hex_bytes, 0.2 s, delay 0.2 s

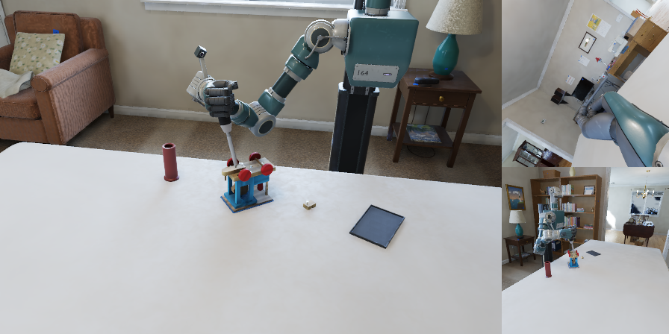R -16 334 901, 86 -16 -48, -49 -3 -87, 0, tips 35 65 102, 21 41 65, 6 39 66, -10 35 65, -22 30 63. Base. Camera 662, 1 51 86, 100 -1 0

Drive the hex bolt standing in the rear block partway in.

7DE807865805774805FFF800800800800800800800800800800800800800800800800800800
